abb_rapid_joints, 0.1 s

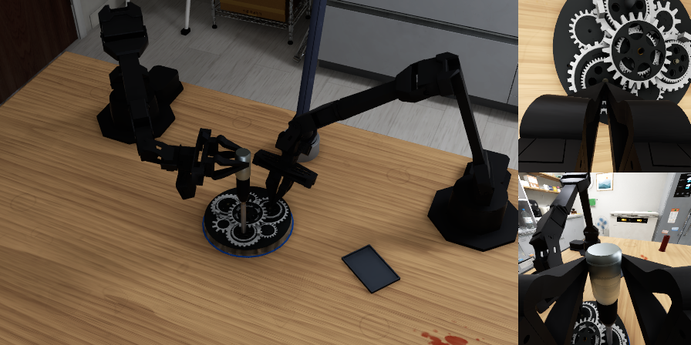R joints 39 23 90 92 71 64, 336 2 241, -35 93 -10, 93 36 6, 34. L joints 75 22 99 -26 48 -90, 244 29 43, 37 -15 -92, -4 -99 14, 0. Camera 1323 502 1231, -66 -31 -68, -41 91 -1
T_ROB_R: MoveAbsJ [39.1,23.2,90.3,92.2,71.0,63.8], vmax, fine, tool0;
T_ROB_R: g_MoveTo 34.0;
T_ROB_L: MoveAbsJ [75.2,21.9,99.0,-25.7,47.6,-89.8], vmax, fine, tool0;
T_ROB_L: g_MoveTo 0.4;

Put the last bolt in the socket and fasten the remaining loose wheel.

T_ROB_R: MoveAbsJ [38.6,25.3,86.8,90.0,74.7,65.4], vmax, fine, tool0;
T_ROB_R: g_MoveTo 24.0;
T_ROB_L: g_MoveTo 0.1;
